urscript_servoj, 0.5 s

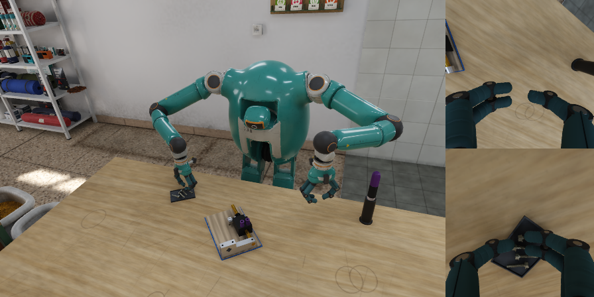R joints 37 67 -46 117 64 -84 -19, 358 -293 21, 0 0 -100, 30 95 0, 14, tips 0 -16 129, 12 15 130, -12 15 130. L joints 55 68 -38 107 81 -100 -15, 439 309 173, 0 0 -100, -50 87 0, 22, tips 0 20 129, 12 -19 131, -12 -19 131. Torso joints 479. Base. Camera 1276 358 906, -77 -37 -53, -38 92 -9
servoj([0.6480, 1.1614, -0.8035, 2.0385, 1.1249, -1.4584, -0.3403]) # right
rq_move(227) # right
set_thumb([0.000, -0.016, 0.129]) # right
set_index([0.012, 0.015, 0.130]) # right
set_middle([-0.012, 0.015, 0.130]) # right
servoj([0.9681, 1.1866, -0.6548, 1.8642, 1.4149, -1.7394, -0.2533]) # left
rq_move(210) # left
set_thumb([0.000, 0.020, 0.129]) # left
set_index([0.012, -0.019, 0.131]) # left
set_middle([-0.012, -0.019, 0.131]) # left
set_torso([0.479])
set_base([0.000, 0.000, 0.0000])

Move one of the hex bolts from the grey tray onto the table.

servoj([0.6404, 1.1505, -0.8143, 2.0234, 1.1083, -1.4449, -0.3542]) # right
rq_move(226) # right
set_thumb([0.000, -0.016, 0.130]) # right
set_middle([-0.012, 0.015, 0.131]) # right
rq_move(211) # left
set_index([0.012, -0.019, 0.130]) # left
